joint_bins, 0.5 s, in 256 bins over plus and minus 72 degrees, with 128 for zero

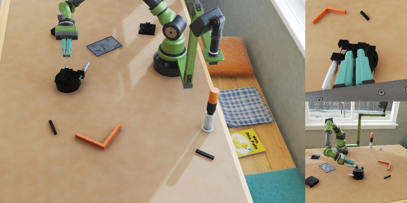R joints 31 45 20 87 22 88 27, 474 40 134, 5 87 -49, 100 -4 2, 8. Camera 364 1585 1354, -13 -70 -70, -99 14 4

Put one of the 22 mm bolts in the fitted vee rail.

125 150 139 124 152 122 115 1
